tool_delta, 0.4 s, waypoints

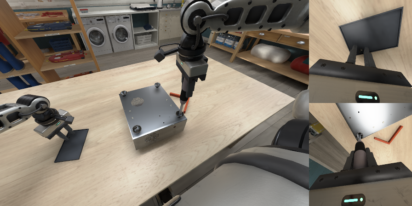R 114 244 307, 13 99 3, -17 -1 99, 31. L -404 476 261, 1 100 0, -34 0 -94, 22. Base. Head -27 45. Camera 500, 0 71 71, 100 0 0

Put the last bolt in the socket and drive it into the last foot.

R500500504500500500470 L501501510500500497500 B500500500
